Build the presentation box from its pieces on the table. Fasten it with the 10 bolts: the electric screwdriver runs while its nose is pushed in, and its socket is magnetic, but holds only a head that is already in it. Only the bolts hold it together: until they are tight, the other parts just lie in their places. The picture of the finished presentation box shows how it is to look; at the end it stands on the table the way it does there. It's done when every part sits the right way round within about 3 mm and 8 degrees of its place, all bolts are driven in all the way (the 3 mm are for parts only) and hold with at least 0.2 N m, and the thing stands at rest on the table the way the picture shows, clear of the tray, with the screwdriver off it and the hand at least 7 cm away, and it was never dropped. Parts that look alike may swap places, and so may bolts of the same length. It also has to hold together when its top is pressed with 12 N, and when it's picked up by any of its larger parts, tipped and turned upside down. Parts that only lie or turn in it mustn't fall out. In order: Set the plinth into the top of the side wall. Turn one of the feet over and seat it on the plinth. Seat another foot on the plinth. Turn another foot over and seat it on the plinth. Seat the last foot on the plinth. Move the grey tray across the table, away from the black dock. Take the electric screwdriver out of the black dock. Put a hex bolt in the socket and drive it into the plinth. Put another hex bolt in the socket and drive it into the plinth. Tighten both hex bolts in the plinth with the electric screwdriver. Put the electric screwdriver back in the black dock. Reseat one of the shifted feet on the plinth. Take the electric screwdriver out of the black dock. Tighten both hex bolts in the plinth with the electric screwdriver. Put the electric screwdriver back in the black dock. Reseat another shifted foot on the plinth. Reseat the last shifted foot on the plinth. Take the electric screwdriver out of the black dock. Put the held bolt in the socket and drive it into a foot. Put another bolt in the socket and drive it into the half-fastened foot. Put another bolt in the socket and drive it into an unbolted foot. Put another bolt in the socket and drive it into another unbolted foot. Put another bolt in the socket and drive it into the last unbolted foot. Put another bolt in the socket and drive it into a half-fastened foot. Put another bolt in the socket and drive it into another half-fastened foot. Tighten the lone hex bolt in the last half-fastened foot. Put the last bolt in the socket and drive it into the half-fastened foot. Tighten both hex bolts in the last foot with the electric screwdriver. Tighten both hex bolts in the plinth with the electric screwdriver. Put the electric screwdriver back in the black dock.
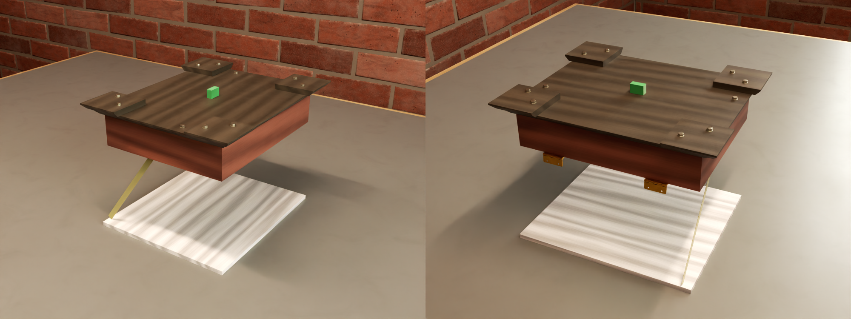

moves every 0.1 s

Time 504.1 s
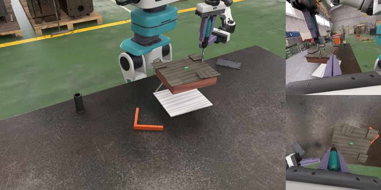C537 R573627528497600506410500456027e501555518 L578650559427514433433500574002e630627678

hold
R500502500
hold
hold
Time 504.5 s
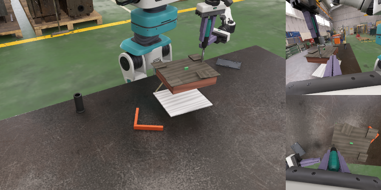C537 R573627528497600506410500456027e501555518 L578650559427514433433500574002e630627678

R500500500
R500498499500499500500
R500497499500495500500
R499496500500488499500
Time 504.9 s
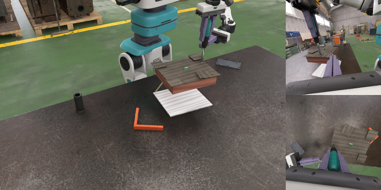C537 R573627528496600506413500451027e501555518 L578650559427514433433500574002e630627678

R498497502500477499500
R497499502500466500500e502502500
R497500502500461500500
R497499502500461500500
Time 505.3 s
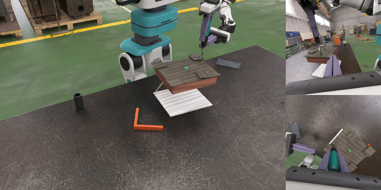C537 R572626528494600504448500414027e501556518 L578650559427514433433500574002e630627678

R497499501500468500500
R497499501500476501500
R499499501500487500500
R500499501500496500500
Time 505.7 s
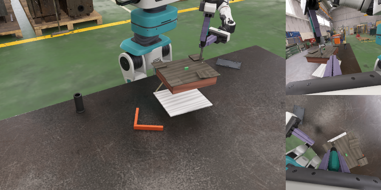C537 R571626529493600502476500403027e502557517 L578650559427514433433500574002e630627678

hold
hold
hold
hold
